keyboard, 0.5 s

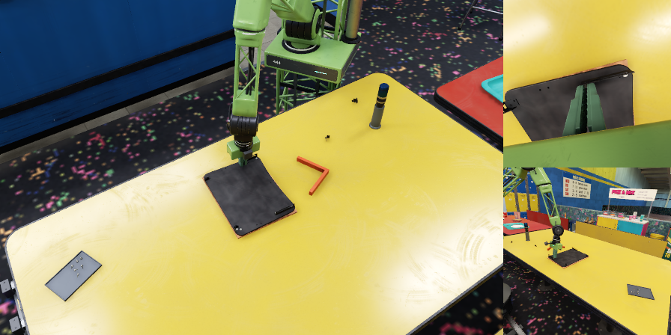R -69 1192 1115, -7 99 14, 90 0 44, 5. Base. Camera 1971, -2 73 68, 100 3 0

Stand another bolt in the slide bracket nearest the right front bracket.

> f1 w1 x5
